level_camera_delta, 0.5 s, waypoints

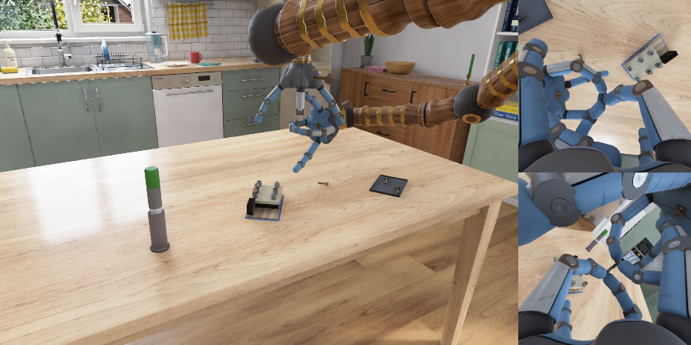R 121 328 1140, -70 -1 -71, -71 0 70, 0, tips 0 -9 162, 120 0 175, 1 9 162, -127 0 172. L 125 298 1142, 0 100 0, -9 0 -100, 4, tips 0 12 162, 127 0 171, 0 -12 163, -126 0 171. Base. Camera 524, 0 38 93, 100 0 0

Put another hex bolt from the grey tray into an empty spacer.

R537509531516490486513t500494500i521500487m500508501r484500489 L464481462500503501496t500497498i500500500m499505496r500500500 B500500500
